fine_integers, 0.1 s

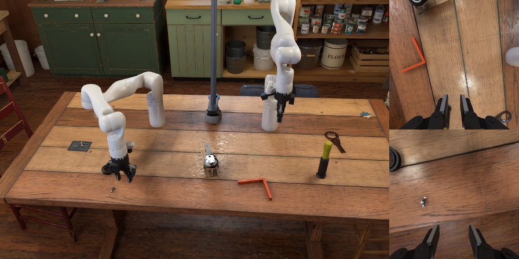R 661 -357 892, 0 0 -100, 20 98 0, 47. L 369 340 1050, 1 0 -100, -99 17 -1, 20. Camera 1814 137 2060, -79 -11 -60, -11 99 -4
66098,-35684,89160,3103,31254,-44,4750,36947,33951,105014,-20229,24015,-116,1975

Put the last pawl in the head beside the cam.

65345,-37268,88061,3118,31249,-58,3602,36940,33962,105019,-20233,24012,-116,1976
